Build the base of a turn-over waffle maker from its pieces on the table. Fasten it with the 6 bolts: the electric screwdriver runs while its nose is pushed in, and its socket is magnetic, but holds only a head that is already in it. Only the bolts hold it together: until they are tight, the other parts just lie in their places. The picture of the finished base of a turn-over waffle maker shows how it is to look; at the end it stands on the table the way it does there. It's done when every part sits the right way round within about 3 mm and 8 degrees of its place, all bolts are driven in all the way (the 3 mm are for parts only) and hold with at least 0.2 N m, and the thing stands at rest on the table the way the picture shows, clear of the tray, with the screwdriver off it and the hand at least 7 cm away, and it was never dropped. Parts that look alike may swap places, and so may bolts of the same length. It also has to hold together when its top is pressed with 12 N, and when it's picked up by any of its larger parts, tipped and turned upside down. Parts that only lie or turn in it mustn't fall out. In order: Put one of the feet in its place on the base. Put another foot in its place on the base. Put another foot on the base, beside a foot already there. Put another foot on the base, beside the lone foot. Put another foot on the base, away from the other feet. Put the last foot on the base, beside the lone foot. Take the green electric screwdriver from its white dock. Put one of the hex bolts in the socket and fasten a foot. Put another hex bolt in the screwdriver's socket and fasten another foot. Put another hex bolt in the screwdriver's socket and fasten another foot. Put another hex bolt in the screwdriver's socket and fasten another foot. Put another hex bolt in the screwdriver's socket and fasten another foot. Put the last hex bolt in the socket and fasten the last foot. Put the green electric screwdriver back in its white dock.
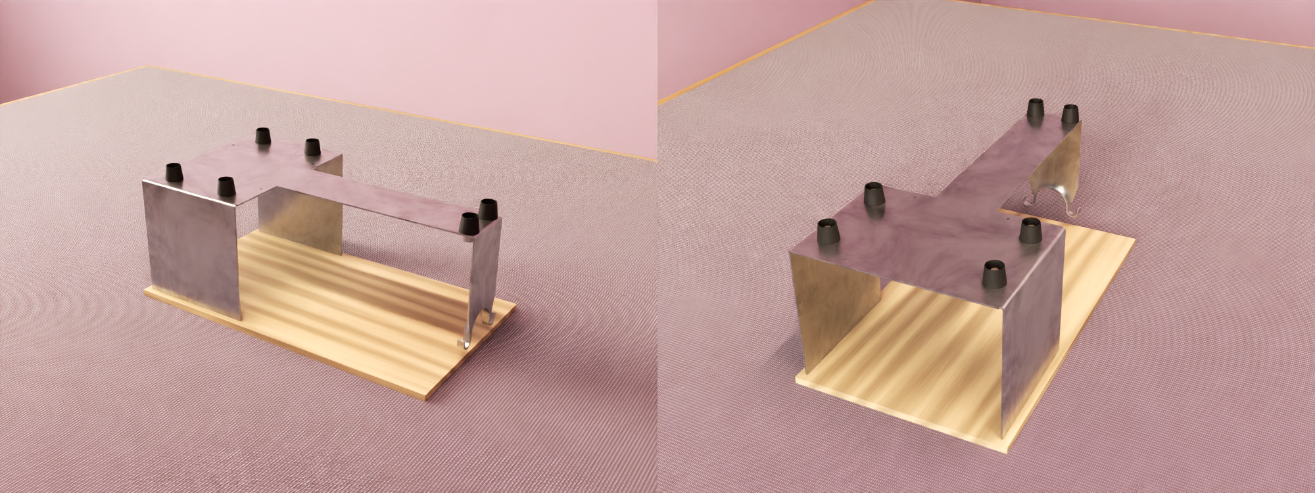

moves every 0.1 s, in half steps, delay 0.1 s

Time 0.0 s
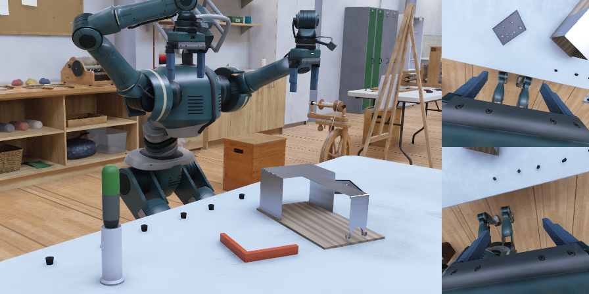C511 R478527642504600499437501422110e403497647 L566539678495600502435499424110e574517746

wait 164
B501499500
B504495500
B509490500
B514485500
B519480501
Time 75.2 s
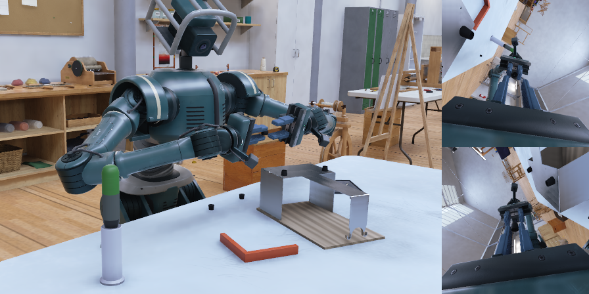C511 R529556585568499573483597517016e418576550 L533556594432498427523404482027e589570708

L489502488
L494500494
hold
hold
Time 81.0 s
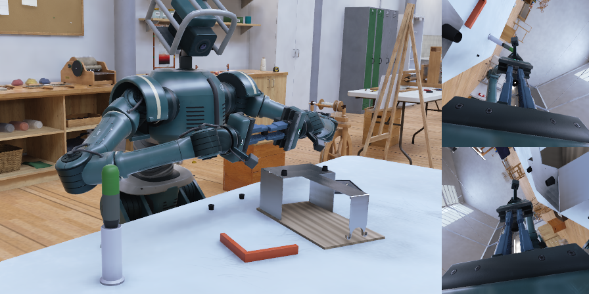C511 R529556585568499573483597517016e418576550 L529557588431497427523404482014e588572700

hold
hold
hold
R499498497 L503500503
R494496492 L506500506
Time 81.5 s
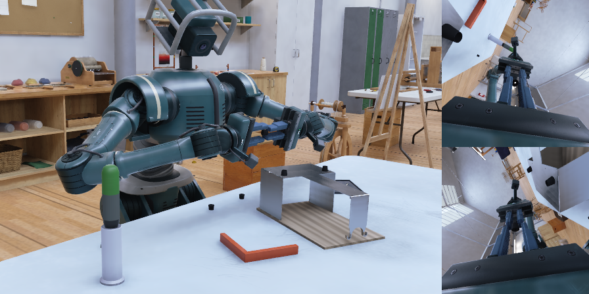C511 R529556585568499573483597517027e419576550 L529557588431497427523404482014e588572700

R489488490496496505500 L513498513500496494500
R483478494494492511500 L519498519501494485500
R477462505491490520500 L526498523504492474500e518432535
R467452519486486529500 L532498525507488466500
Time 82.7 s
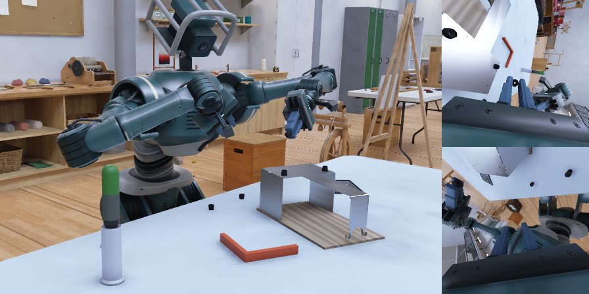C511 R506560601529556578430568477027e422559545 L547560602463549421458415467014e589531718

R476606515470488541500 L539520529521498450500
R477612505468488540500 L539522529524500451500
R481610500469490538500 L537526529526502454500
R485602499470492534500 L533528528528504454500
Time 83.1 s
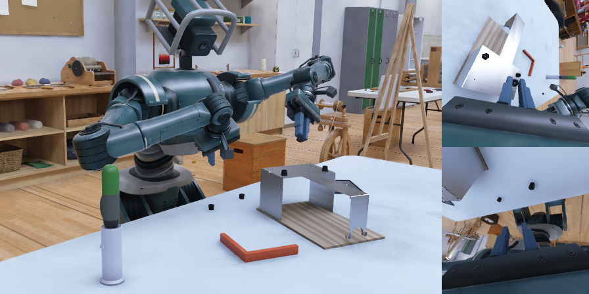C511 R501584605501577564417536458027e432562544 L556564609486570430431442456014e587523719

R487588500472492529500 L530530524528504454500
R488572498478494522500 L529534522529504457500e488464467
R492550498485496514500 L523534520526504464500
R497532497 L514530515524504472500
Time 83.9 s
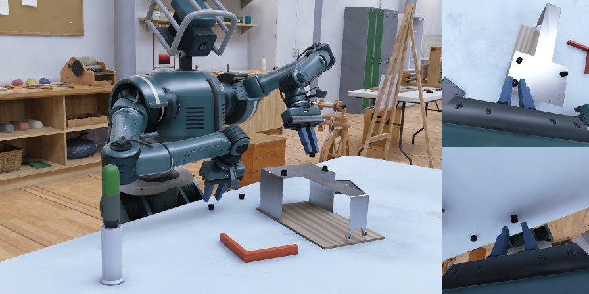C511 R498608605476587544415503448027e444569545 L565576616521588457413497451014e584513708

hold
L500500500
hold
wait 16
R500506500 L500506500
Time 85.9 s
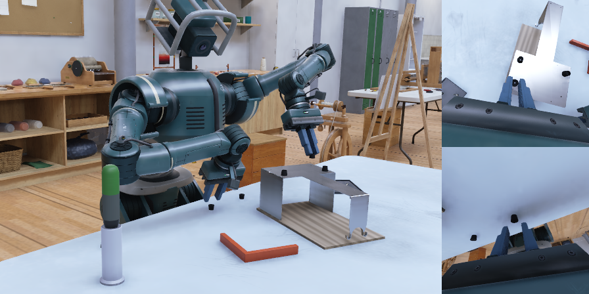C511 R498608605477587544415503448027e444569545 L565577616522587457413498451014e584513707

R501516498 L500512500
R501520496 L500518500
R501518496 L499518502
R501514498 L499516504
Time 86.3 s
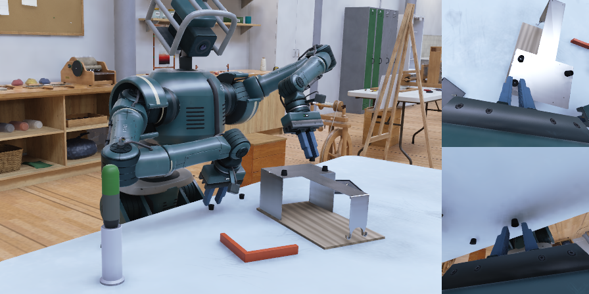C511 R498611605477587544415503448027e444570545 L565580616522587457413498451014e584514707

R501510498 L499514502
R503506499 L500512500
R503504499 L500508500
hold
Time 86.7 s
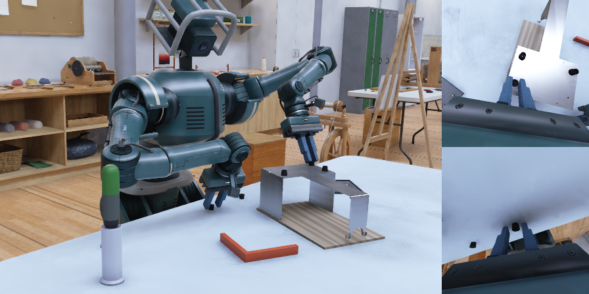C511 R499613604477587544415503448027e443571545 L564583617522587457413497451014e585516706

hold
R500500500500500500485
hold
hold
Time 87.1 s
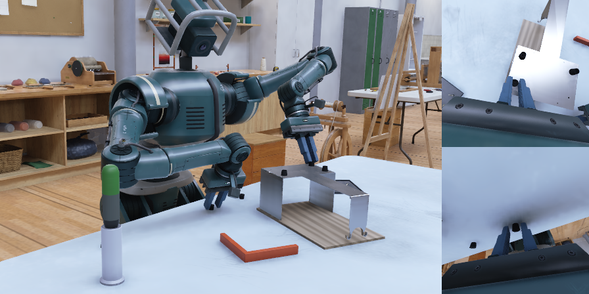C511 R499613604477587544415503448024e443571545 L564583617522587457413498451014e585516706

hold
L500500500500500500514
R500500500500500500495 L500500500500500500509
hold
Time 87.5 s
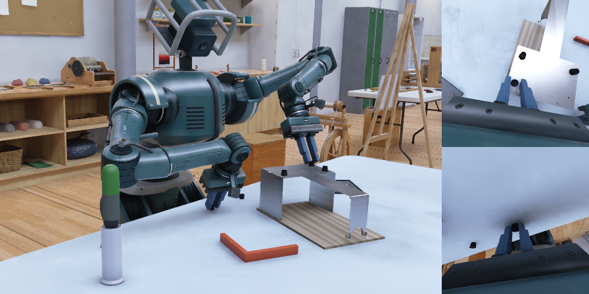C511 R499613604477587544415503448016e443571545 L565583617522587457413497451024e585516706

hold
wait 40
R501494496 L499494504
R502486492501500498500 L496486507e495488509
R505476491504500495500 L495478509497500503500
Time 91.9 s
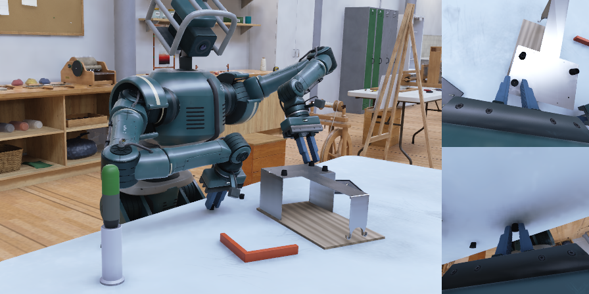C511 R499613604477587544415503448016e443571545 L564582617522587457413497451023e585516707

R507468492507500492500 L492470510493500508500
R509458490513500487500 L487464506486500517500
R511450493516500482500 L484462499482500524504
R514450496523502474500 L482464490478500529500
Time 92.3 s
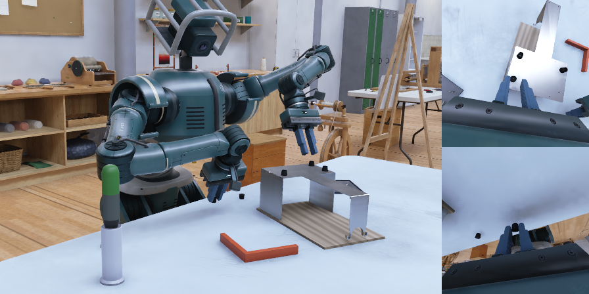C511 R500607602481586547415509449016e441568545 L563577619518587453413492451023e584515713

R515450499525502468500e449486500 L482468484474500534500
R517448499526502466500 L479470481474500536500
R520446496526502466500 L476472477475500538500
R523448493524504464500 L475476475475502538500
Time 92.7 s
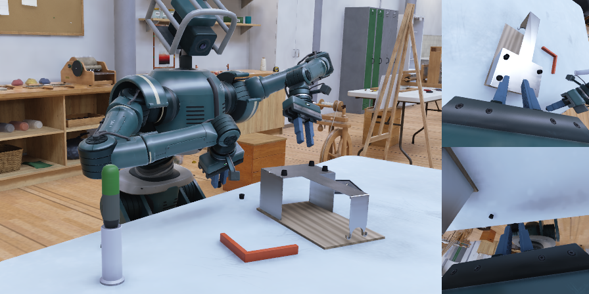C511 R503594601501578563420538454016e431565545 L558569616497578437419461456027e586521722

R527448488523506463500 L475478475477504539500
R530448487523506463500 L470480476479504539500e506526506
R532448485523506463500 L469482473481504540500
R533450483521506463500 L467486472481506540500
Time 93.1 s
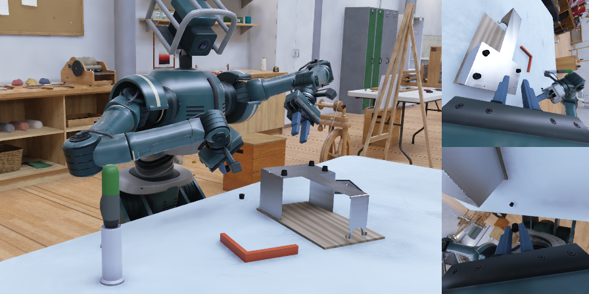C511 R509583599522562575433565465016e423565546 L553564611475562425434433466027e587528724

R535452484519508462500 L469488473481508540500
R535452482517510459500 L468486475483508541500
R536454480517512461500 L468484475484510541500
R534456480515512461500 L468486477486512542500
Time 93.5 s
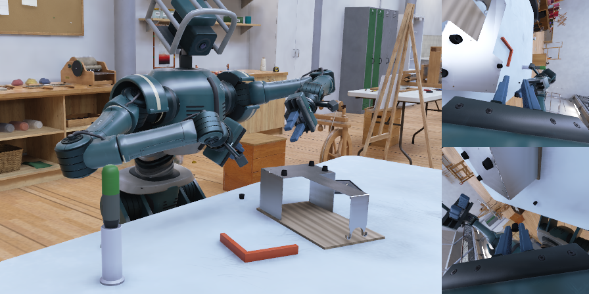C511 R515573596539545580450584478016e419566547 L547561606458544421453414478027e590537722

R537458478515512461500 L469490477486512542500
R537460478515514461500e496518505 L469488477487514540500
R537462476512514464500 L469488477490514539500
R533466477511514468500 L470490476491512533500
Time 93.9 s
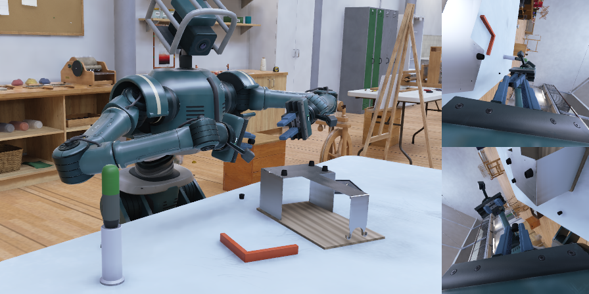C511 R523562590558518579479598493016e417570549 L539558600439517422484402491027e591554716

R529474482509512473500 L471492472491510527500
R521482488506510481500 L473496472494508517500
R513490492504506489500 L478498476497504510500
R506494496 L485498482499502504500
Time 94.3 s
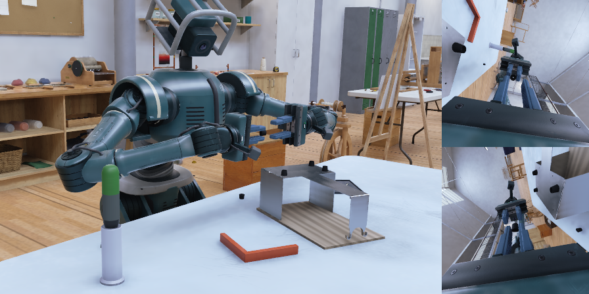C511 R528556586567501574499600500016e419575550 L533556594432500427503400497027e589568707

R501498498501502498500 L491500489
hold
R499500502500500500500
hold
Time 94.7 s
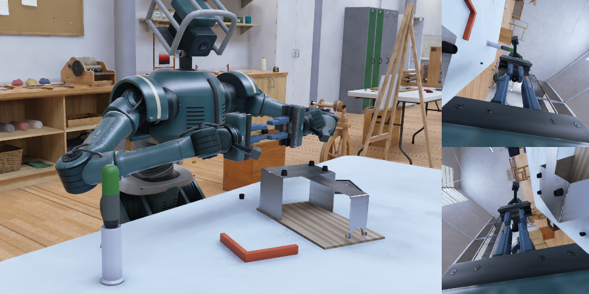C511 R529555585568498573501600501016e419576550 L531556591431498428505400498027e589569704

hold
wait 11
L499500497
L496500492
L493500489
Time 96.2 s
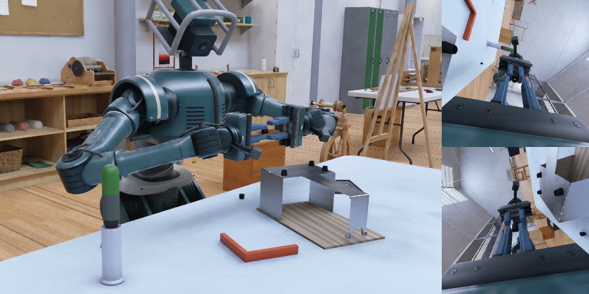C511 R529555585568498573501600501016e419576550 L531556591431498428505400498027e589569704

L493500489
L492500491
L494500492
L496500494
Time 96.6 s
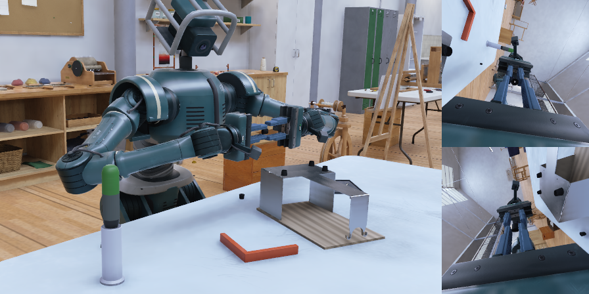C511 R529555585568498573501600501016e419576550 L530556589431498428505400497027e589569701

Le501494498
hold
hold
hold
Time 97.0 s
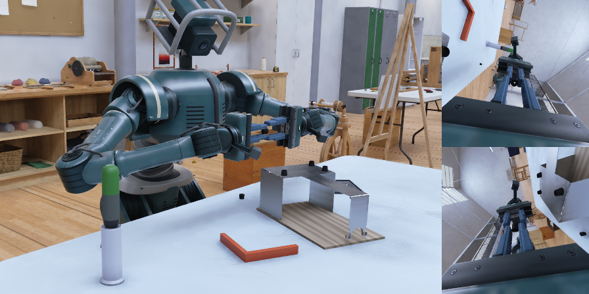C511 R529555585568498573501600501016e419575550 L529556588431498428505400498027e589568700

L500500500499500502483
R500500500
L500500500500500500500
hold
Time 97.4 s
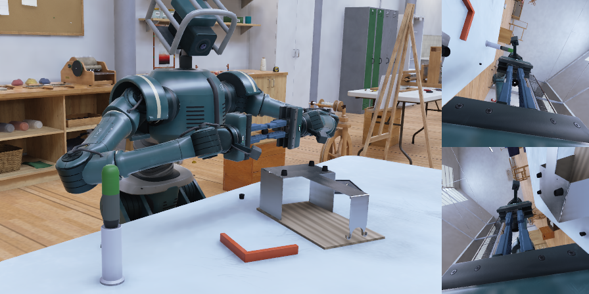C511 R529555585568498573501600501016e419576550 L529556588431498428506400498014e589568700

hold
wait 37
R500500500500500500514
R500500500500500500511
hold
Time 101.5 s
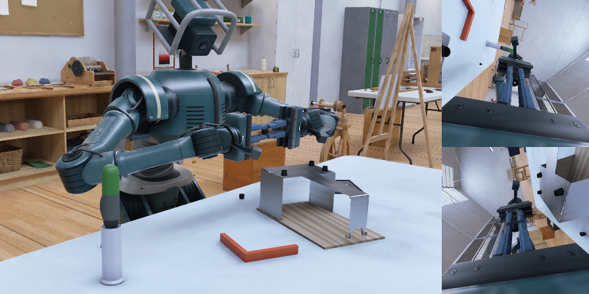C511 R529555585568498573502600501017e419576550 L529556588431498428505400498014e589568700

hold
R498500499
R495500496 L503502505
R490496491499500502500 L507502511501500498500
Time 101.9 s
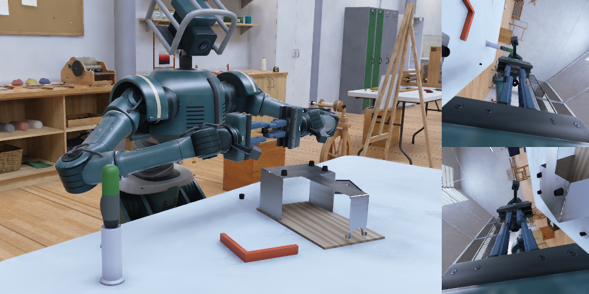C511 R529555585568498573502600501027e419576550 L529556588431498428506400498014e589568700

R484484484500500506500 L510502514499498489500
R475470479500498513500 L511504516500496481500
R464456474501498521500 L511508518499496472500
R454446468503500528500 L511512516500496462500
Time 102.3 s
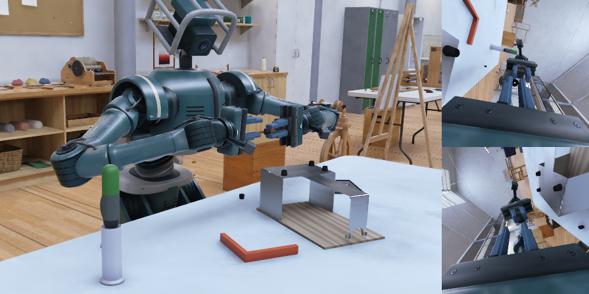C511 R524551581567503574495600501027e416572550 L531557592433504426496400498014e590565704

R436444462504502533500 L506516515500498454500
R423452460503502535500 L502518513502498450500e506402508
R416466456503502537500e444442517 L503520511502500448500
R412480454503502537500 L501522511502502448500e493400496
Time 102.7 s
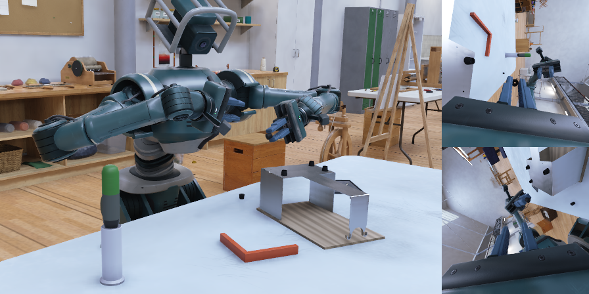C511 R511540573566518573470595504027e406558550 L532560595439526425463407498014e592549707

R412496453503504537500 L501524511504504449500
R412500453501504536500 L501516511504506449500
R410508452501506536500 L502520513506510449500
R407516449503508537500 L505522512508512448500
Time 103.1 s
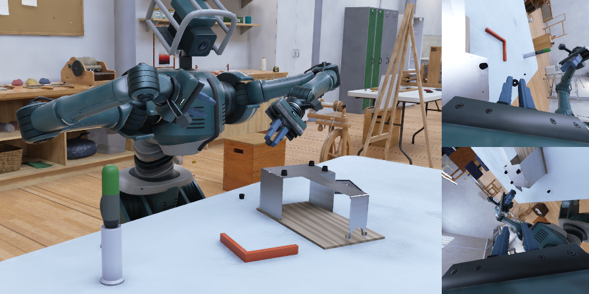C511 R492540563562534571446584507027e395549556 L532565597451549428430428498014e590529706

R407524451503508537500 L504522514510512451500e478438482
R410534452501510536500 L504520514510514451500
R413546451499512535500e473472531 L505520512512516451500
R414556453498512537500 L505520512513518454500e478460472
